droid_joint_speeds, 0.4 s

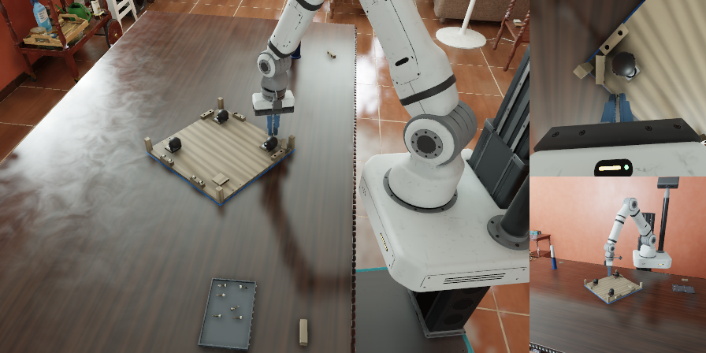R joints 49 35 119 0 26 -143, 361 -343 34, 0 -1 -100, 100 8 0, 6. Torso joints 455. Base. Camera 486 645 776, -7 -73 -68, -99 10 0

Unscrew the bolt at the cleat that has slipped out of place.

[0.00, 0.00, -0.01, 0.02, 0.02, -0.86, 0.97, 0.000, 0.000, 0.000, 0.000]
